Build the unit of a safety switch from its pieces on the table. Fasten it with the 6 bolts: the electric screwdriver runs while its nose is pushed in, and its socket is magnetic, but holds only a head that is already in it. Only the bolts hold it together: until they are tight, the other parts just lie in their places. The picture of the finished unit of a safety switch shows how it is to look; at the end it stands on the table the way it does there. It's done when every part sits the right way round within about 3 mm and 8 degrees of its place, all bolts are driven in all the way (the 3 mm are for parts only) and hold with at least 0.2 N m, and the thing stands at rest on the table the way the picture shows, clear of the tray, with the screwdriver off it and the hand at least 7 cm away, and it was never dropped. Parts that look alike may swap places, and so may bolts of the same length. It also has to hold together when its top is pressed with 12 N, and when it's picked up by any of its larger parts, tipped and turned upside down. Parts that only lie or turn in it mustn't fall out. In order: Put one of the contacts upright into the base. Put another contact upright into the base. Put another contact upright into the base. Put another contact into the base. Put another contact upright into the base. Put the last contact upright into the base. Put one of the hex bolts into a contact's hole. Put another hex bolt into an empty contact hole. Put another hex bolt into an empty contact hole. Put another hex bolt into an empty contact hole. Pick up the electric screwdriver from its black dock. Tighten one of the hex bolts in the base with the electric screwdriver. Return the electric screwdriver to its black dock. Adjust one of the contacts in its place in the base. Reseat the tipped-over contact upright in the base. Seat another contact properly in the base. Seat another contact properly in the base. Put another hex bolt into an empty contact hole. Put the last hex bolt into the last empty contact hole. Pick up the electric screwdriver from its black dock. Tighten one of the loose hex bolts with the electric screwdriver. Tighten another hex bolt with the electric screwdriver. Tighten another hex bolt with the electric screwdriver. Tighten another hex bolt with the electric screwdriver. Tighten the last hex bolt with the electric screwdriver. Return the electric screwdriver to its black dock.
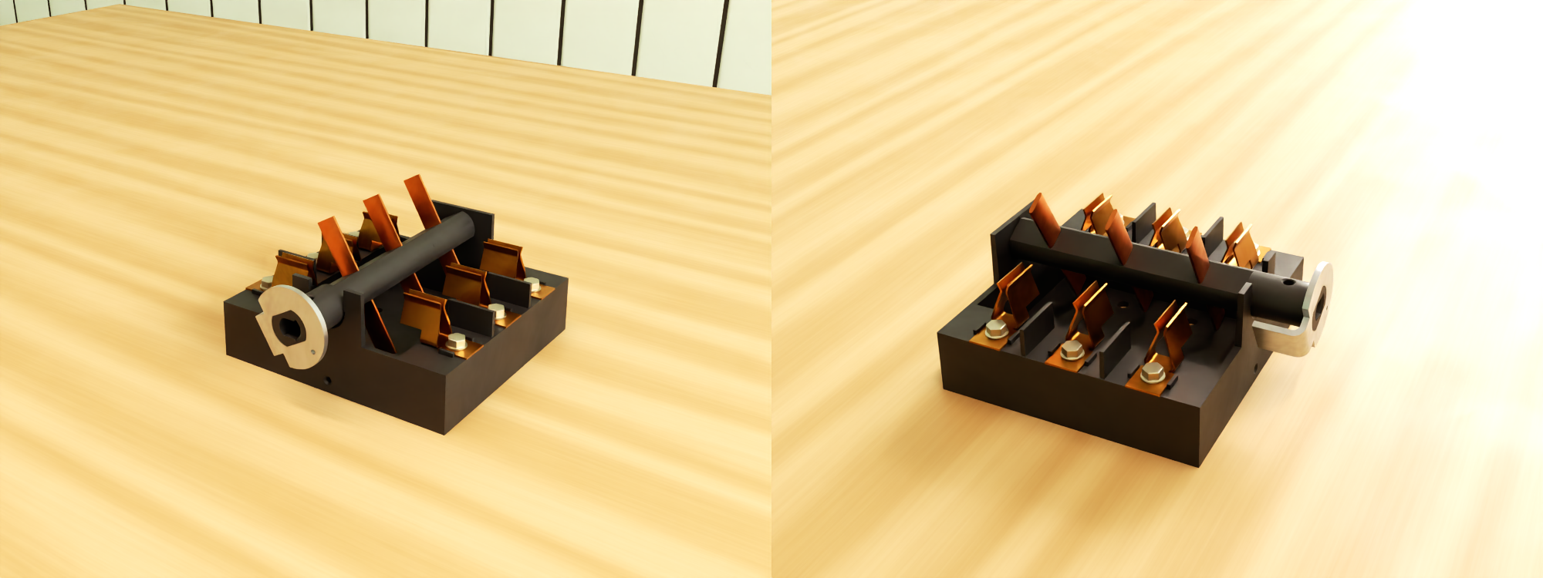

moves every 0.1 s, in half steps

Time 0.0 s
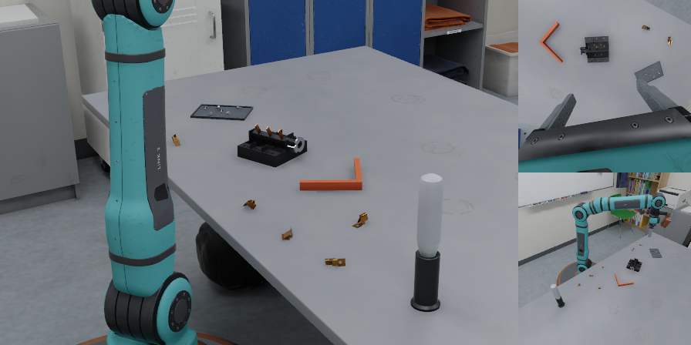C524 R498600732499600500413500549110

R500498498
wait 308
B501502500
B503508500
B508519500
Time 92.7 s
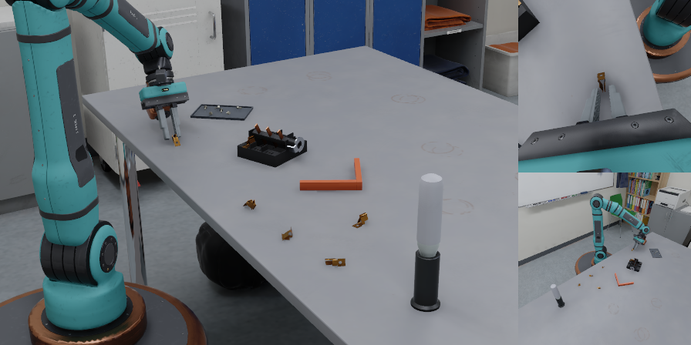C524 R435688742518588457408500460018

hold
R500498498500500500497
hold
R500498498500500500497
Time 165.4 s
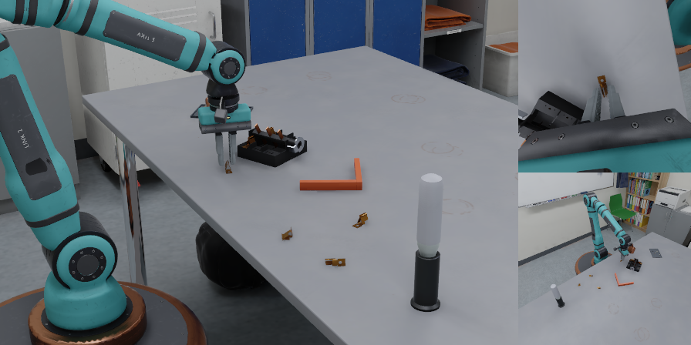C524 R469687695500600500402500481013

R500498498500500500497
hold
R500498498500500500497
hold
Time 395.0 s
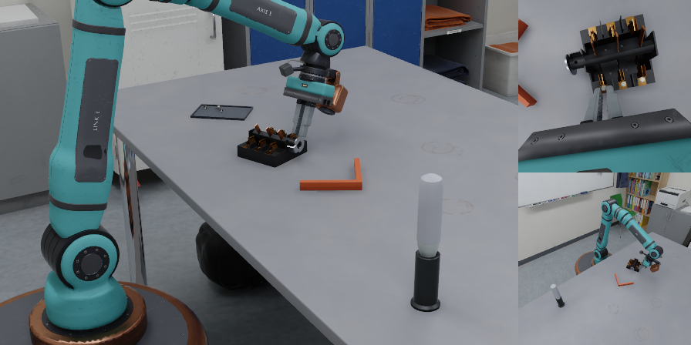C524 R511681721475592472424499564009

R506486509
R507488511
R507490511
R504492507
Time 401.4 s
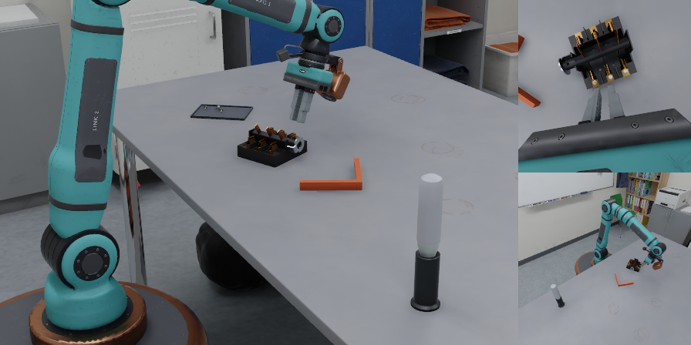C524 R509674728473593477436500577013

R445476569506570490500
R440482576505576488500
R441490580505580488500
R441496580505580488500
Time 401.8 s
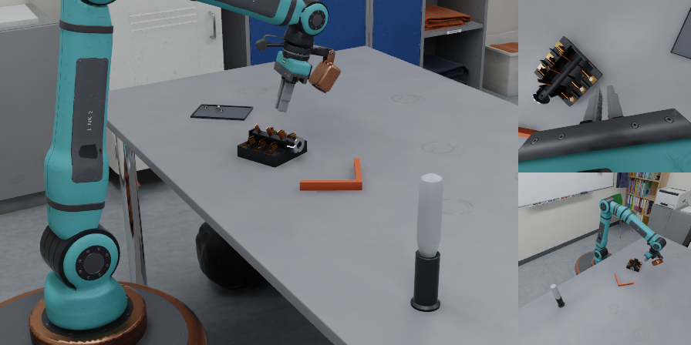C524 R500671742472596492476501597011

R443500578503580487500
R443506578501580487500
R440504576501580487505
R440506576499580488503
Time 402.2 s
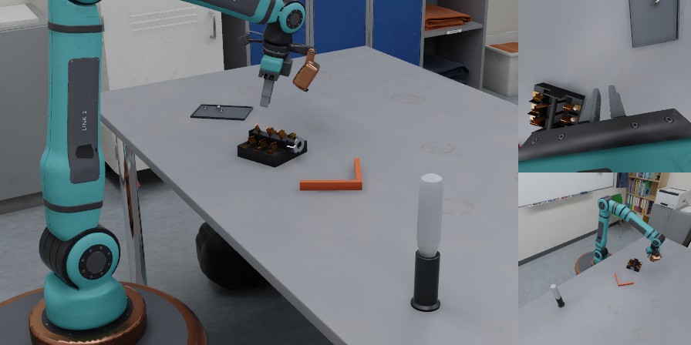C524 R490672755479598504523501597016

R438506577497578486500
R439506579495578487500
R437508577493580489500
R438510577493580489500
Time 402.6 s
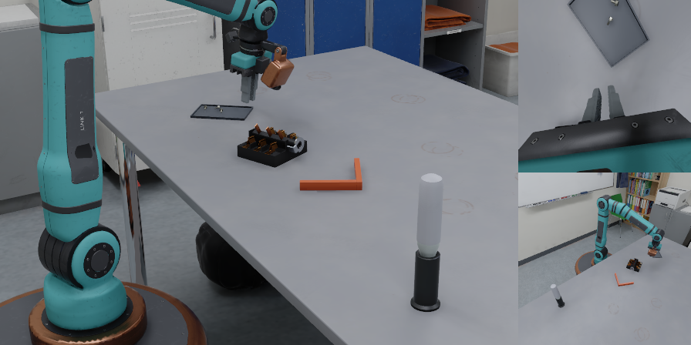C524 R481674767488599507560501580014

R438514577492580492500
R438520577492578492500
R438526577490578494504
R442528574490576494500
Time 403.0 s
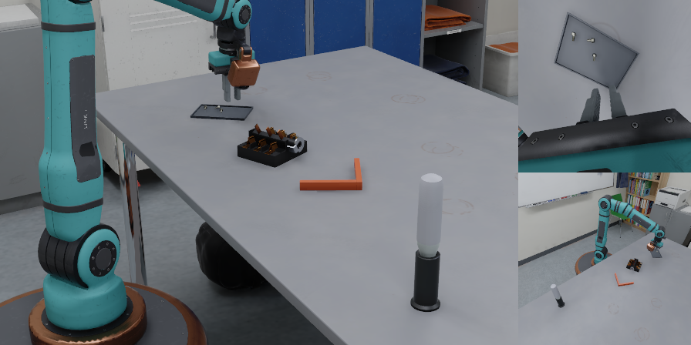C524 R471677780497600505590501544018

R450528566491568496497
R459526553493556498500
R474524537496536499500
R485518522498520500500
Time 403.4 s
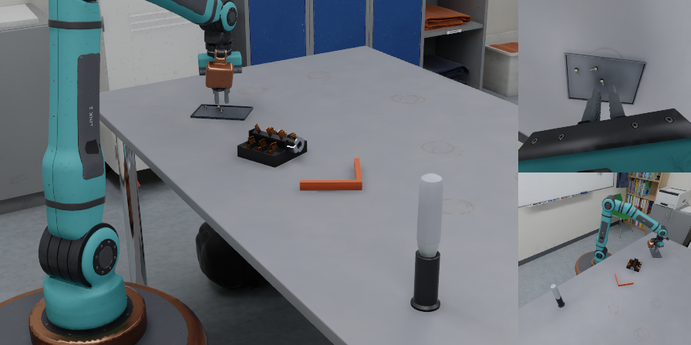C524 R463683791500600500600500509015

R492510510
R497504503500504502500
hold
R500498498
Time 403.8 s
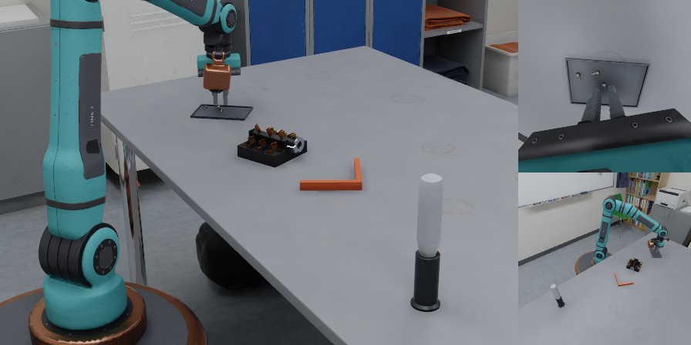C524 R462684791499600500600501506015

hold
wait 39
R500500500
R500506502
R499514504500498500500
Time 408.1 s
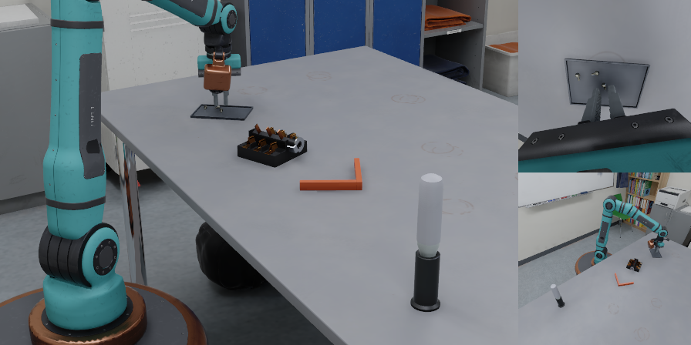C524 R463684792499600500600501506015

R499522504
R499524504
R501520504500498500500
R500512502
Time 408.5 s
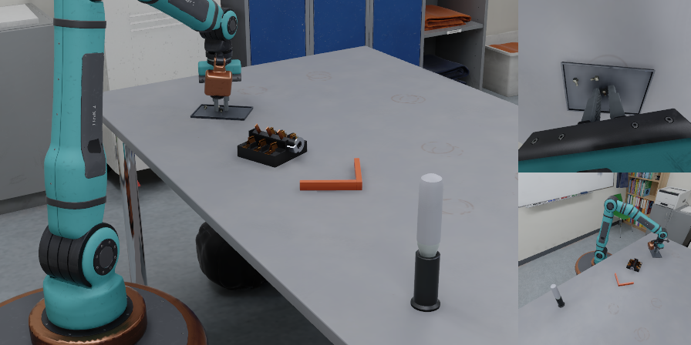C524 R463689793499600500600501507015

hold
hold
R500498498500500500497
hold
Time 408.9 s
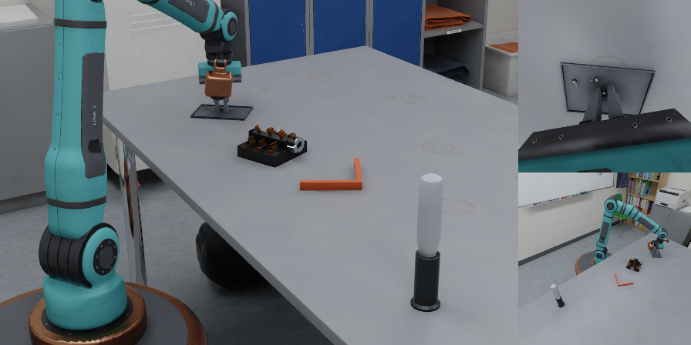C524 R463689793499600500600501508012

R500498498500500500497
hold
R498498500500500500497
hold
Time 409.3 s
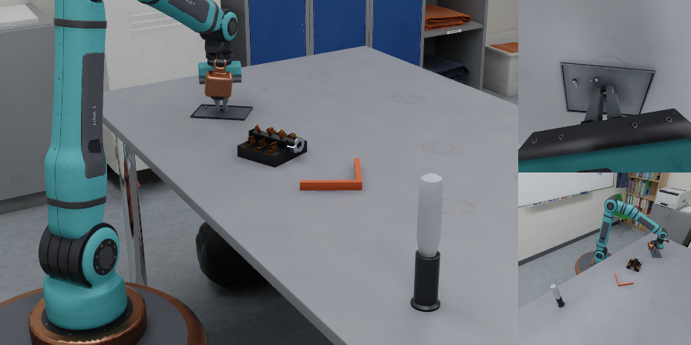C524 R463689793499600500600501508008

hold
R500498498
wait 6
R500496498500496500500
R500494500500492500500
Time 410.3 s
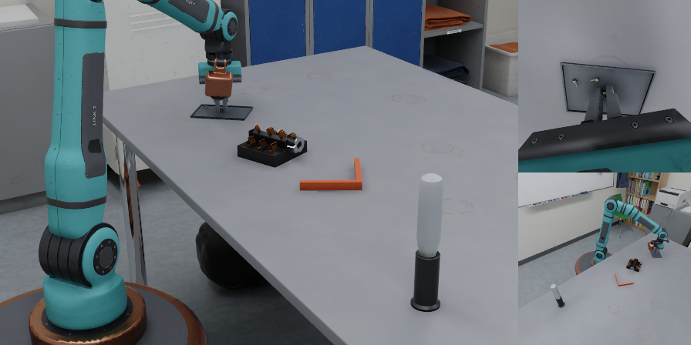C524 R463689793499600500600501509008

R498492500500476500500
R498492500500458500500
R498494499502440500500
R497496497502430500500
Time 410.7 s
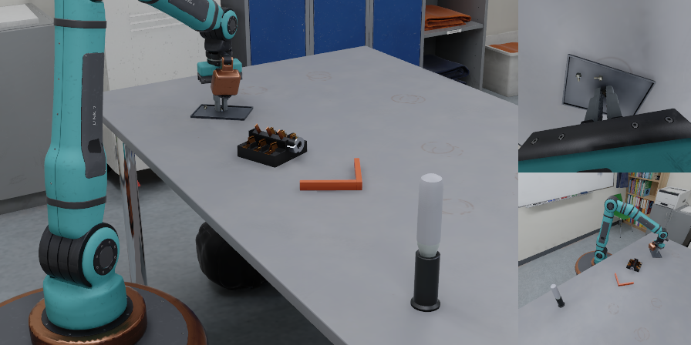C524 R462688793499600500594501534008

R499498496502426500500
R500498498500424498500
R500498500500422498500
R498498500500422500500
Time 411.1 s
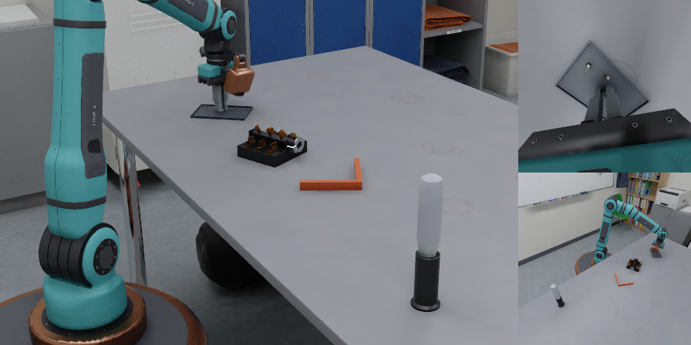C524 R462688793499600500574501568008

R498498499500422500500
R497498497500422500500
R499496496500422500500
R500496498500422500500
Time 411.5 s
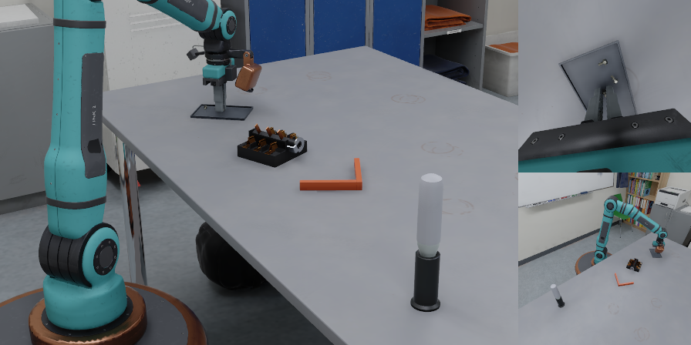C524 R462688792499600499529501596008

R500496498502424500500
R500498498502426500500
R500498498502436500500
R500500498500450500500
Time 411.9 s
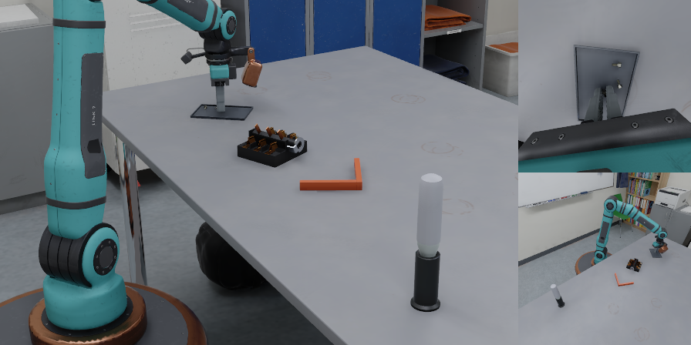C524 R462688792500600500487500599008

R500502498500468500500
R500502498
R500500500500494500500
hold
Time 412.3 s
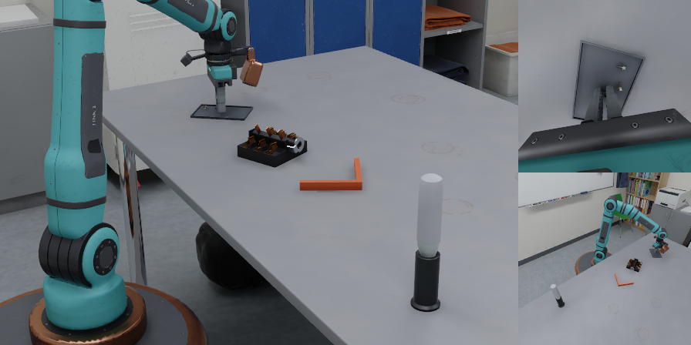C524 R462689792499600500477500597008

hold
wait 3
R498498499500500500507
hold
hold
